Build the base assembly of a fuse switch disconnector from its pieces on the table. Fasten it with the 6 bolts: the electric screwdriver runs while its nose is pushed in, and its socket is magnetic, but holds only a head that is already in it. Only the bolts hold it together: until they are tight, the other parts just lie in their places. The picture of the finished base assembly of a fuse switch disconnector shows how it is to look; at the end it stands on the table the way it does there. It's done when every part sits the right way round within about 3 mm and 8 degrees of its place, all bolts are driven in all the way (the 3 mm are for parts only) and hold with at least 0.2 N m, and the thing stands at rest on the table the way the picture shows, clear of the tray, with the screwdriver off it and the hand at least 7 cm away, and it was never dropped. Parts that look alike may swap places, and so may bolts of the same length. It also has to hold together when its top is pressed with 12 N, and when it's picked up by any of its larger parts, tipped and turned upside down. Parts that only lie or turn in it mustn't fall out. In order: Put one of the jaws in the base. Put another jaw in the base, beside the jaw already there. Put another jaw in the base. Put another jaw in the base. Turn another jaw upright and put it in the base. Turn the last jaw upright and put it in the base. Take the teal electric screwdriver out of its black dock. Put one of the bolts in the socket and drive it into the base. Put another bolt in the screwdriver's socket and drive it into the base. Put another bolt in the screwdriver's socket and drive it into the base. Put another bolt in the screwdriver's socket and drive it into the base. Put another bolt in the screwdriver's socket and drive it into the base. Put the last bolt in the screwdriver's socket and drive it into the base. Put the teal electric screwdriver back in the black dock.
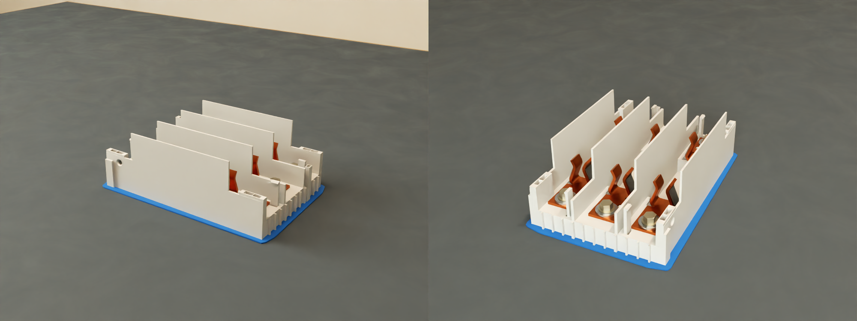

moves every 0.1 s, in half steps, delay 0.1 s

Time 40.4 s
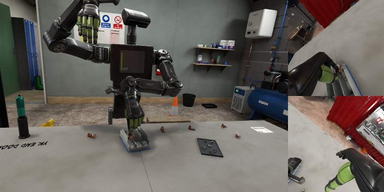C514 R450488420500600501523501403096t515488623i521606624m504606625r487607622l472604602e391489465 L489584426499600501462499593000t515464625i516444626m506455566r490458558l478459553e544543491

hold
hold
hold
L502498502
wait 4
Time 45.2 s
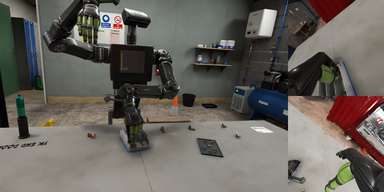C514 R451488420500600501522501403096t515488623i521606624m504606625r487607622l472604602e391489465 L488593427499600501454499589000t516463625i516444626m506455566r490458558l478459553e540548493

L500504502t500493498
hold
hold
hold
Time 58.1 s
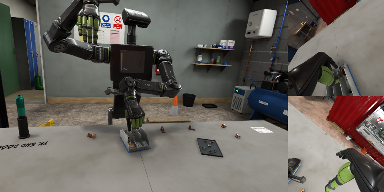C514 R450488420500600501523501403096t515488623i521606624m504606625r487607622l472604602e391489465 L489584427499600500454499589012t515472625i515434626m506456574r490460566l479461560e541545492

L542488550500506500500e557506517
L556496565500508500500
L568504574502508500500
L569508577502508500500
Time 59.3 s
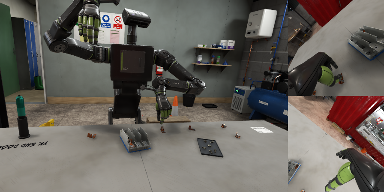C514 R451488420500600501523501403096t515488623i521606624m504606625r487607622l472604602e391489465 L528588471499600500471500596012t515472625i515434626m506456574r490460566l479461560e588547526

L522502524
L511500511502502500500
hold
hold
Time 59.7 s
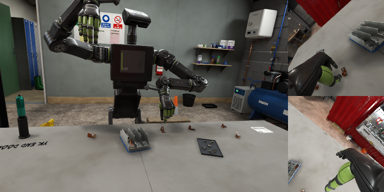C514 R451488420500600501523501403096t515488623i521606624m504606625r487607622l472604602e391489465 L532588475499600501473499596012t515472625i515434626m506456574r490460566l479461560e594544534

hold
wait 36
L498504502
L498514502
L500526504
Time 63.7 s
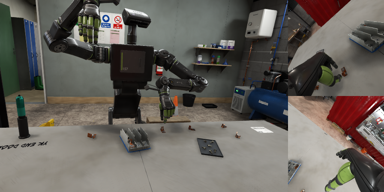C514 R451488420500600501523501403096t515488623i521606624m504606625r487607622l472604602e391489465 L532589475499600501473499596012t515472625i515434626m506456574r490460566l479461560e594544534

L500534504498500498500
L500536504
L498530504
L500522500
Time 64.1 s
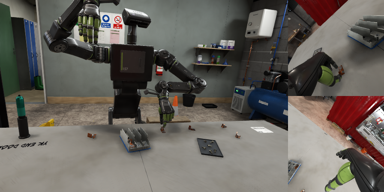C514 R451488420500600501523501403096t515488623i521606624m504606625r487607622l472604602e391489465 L532596476500600500473500596012t515472625i515434626m506456574r490460566l479461560e593547536

L500514500
L500506502
hold
hold
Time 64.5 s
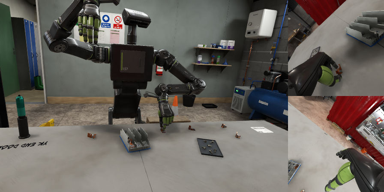C514 R451488420500600501523501403096t515488623i521606624m504606625r487607622l472604602e391489465 L531600476500600500473500596012t515472625i515434626m506456574r490460566l479461560e592548536

Lt500495500i501507500
hold
Lt500495500i501507500
Lt500495500i501507500
Lt500495500i501507500
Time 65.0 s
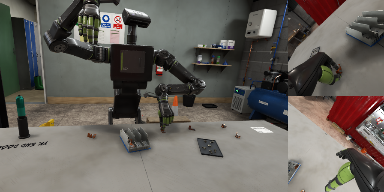C514 R451488420500600501523501403096t515488623i521606624m504606625r487607622l472604602e391489465 L532600476500600500473500596003t515467625i516441626m506456574r490460566l479461560e592548536

Lt500495500i501507499
Lt500497499
Lt501493497i501508496m500500498r500500498l501499498
Lt501492497i501507497m500500497r500500497l501500497
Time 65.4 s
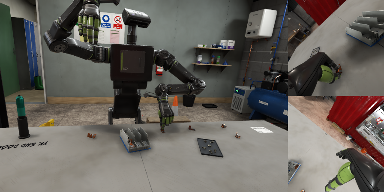C514 R451488420500600501523501403096t515488623i521606624m504606625r487607622l472604602e391489465 L532599476500600500473500596000t515465625i517445626m506456574r490460566l479461560e592548536

Lt501490497i501508497m500500497
Lt501491498m500500497r500500497l500500497
Lt501492498i501509498m500500497r500500497
Lm500500497l500500498
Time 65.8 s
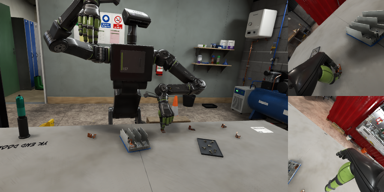C514 R451488420500600501523501403096t515488623i521606624m504606625r487607622l472604602e391489465 L532600476500600500473500596000t515464624i516445626m506456571r490460563l479461557e592548536

Lm500500497r500499498l500499498
Lm500500497r500499498
hold
Lr500499499l500499499
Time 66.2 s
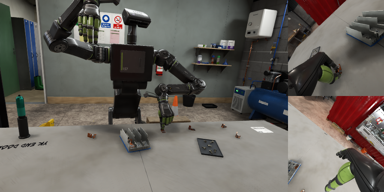C514 R451488420500600501523501403096t515488623i521606624m504606625r487607622l472604602e391489465 L532600476500600500473500596000t515464624i516445626m506456566r490459559l479460554e592548536

L500492502m500499499r500499499
L500484502
L498468504e505486488
L496454504
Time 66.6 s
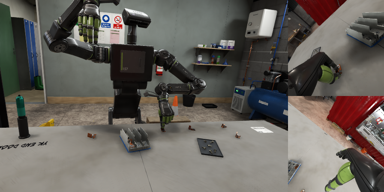C514 R451488420500600501523501403096t515488623i521606624m504606625r487607622l472604602e391489465 L532597476500600500473500596000t515464624i516445626m506455565r490458558l478459553e593548536

L494444495500498500500
L487442485
L473452465500498500500
L459464448500496500500
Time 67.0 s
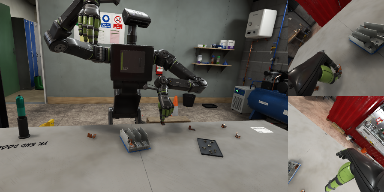C514 R451488420500600501523501403096t515488623i521606624m504606625r487607622l472604602e391489465 L529586474499600500472500596000t515464624i516445626m506455565r490458558l478459553e592545531

L448480433500496500500
L443490424500494500500e435508422
L439492422500494500500
L435492420498494500500
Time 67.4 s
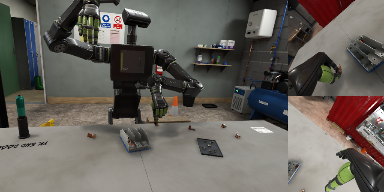C514 R451488420500600501522501403096t515488623i521606624m504606625r487607622l472604602e391489465 L518583458499600501469499595000t515464624i516445626m506455565r490458558l478459553e581548516

L437492420498494500500
L441494424498494500500
L444498429498494500500e430488451
L448502435498496500500
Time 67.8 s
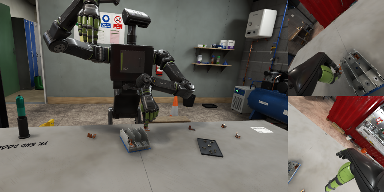C514 R451488420500600501522501403096t515488623i521606624m504606625r487607622l472604602e391489465 L503582439500600501464499593000t515464624i516445626m506455565r490458558l478459553e560547499

L461510448498496500500
L475514464
L488514481
L496510496498500502500
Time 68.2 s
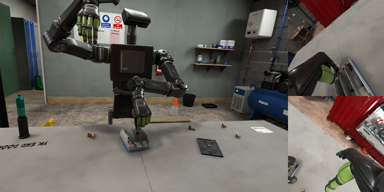C514 R450488420500600501522501403096t515488623i521606624m504606625r487607622l472604602e391489465 L497584430500600501462500593000t515464624i516445626m506455565r490458558l478459553e552546495

L502506502
hold
hold
hold
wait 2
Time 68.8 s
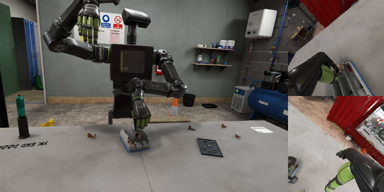C514 R451488420500600501522501403096t515488623i521606624m504606625r487607622l472604602e391489465 L496586430499600500462500593000t515464624i516445626m506455565r490458558l478459553e551546495

hold
hold
hold
hold
hold
hold
hold
hold
L500498502
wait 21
Lt502492498
hold
hold
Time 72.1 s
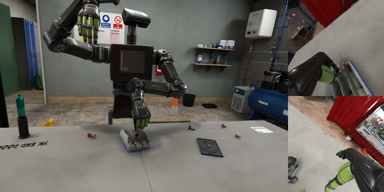C514 R451488420500600501523501403096t515488623i521606624m504606625r487607622l472604602e391489465 L496586430499600500462500593000t515464625i516445626m506455565r490458558l478459553e551546495

Lt501492498
L502500502500498500500
L502506502500492500500
L502516500500490500500
L502526498500490500500
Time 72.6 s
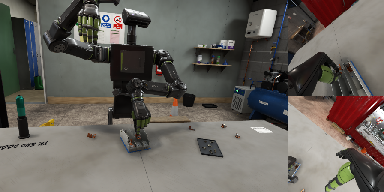C514 R451488420500600501523501403096t515488623i521606624m504606625r487607622l472604602e391489465 L496586430500600500460500592000t515465625i516446626m506455565r490458558l478459553e550547495

L500530498500492500500
L500526502
L500520504
L500512504
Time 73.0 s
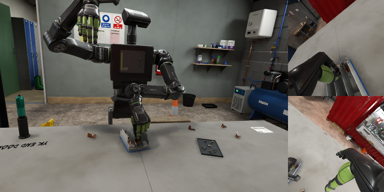C514 R450488420500600501522501403096t515488623i521606624m504606625r487607622l472604602e391489465 L496593429500600501455499589000t515465625i516446626m506455565r490458558l478459553e548549496

L500504504
hold
hold
hold
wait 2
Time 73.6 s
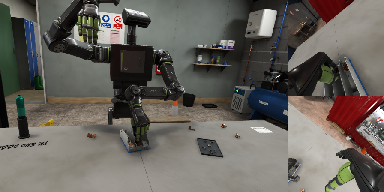C514 R451488420500600501523501403096t515488623i521606624m504606625r487607622l472604602e391489465 L496595430500600500455500589000t515465625i516446626m506455565r490458558l478459553e547550497

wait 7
L502500502
L502504502498500502500
L504506502e506498501
L506506503
L506506501
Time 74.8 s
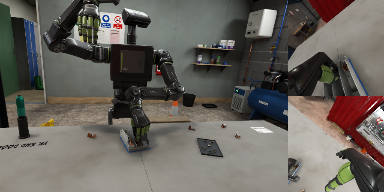C514 R451488420500600501523501403096t515488623i521606624m504606625r487607622l472604602e391489465 L496596430499600499455500589000t515465625i516446626m506455565r490458558l478459553e548550497

L502496502
hold
hold
hold
